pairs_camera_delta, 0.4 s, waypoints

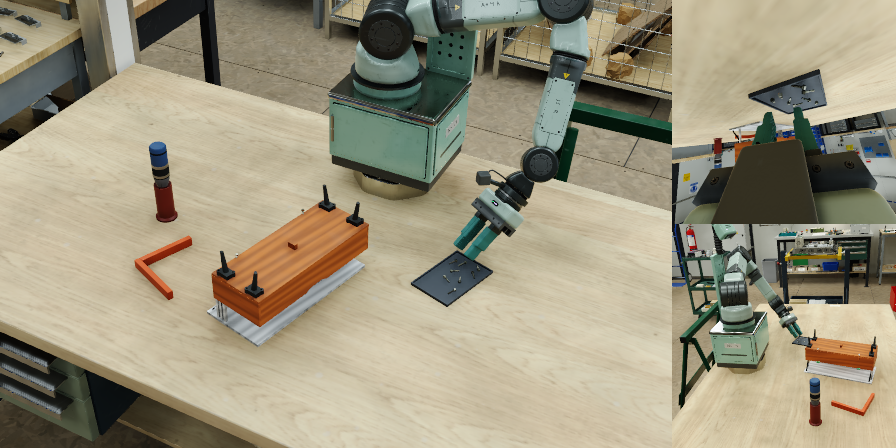R 268 49 1906, -63 76 15, 47 53 -70, 28. Camera 1239, 0 -80 -61

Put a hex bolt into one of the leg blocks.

position x=-1 y=+20 z=+16 grip=-18
